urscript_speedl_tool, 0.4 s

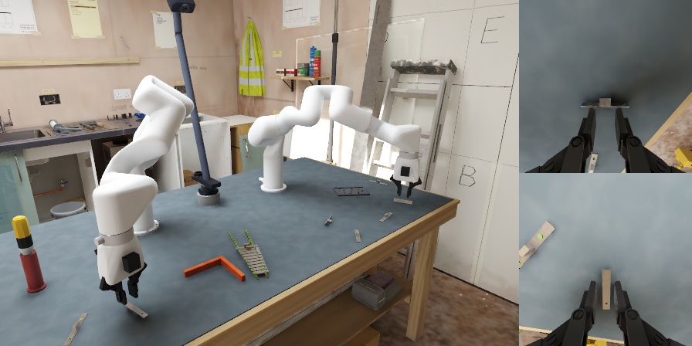R -347 553 750, 0 100 0, 60 0 80, 24. L 610 557 1409, 0 100 0, 87 0 -50, 27. Camera 613, -1 31 95, 100 2 0

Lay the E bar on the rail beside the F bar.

speedl(in_tool([0.000, 0.000, 0.000, 0.00, 0.00, 0.00]), a=5) # right
rq_move(186) # right
speedl(in_tool([0.007, -0.001, 0.005, -0.02, -0.01, 0.00]), a=5) # left
rq_move(178) # left
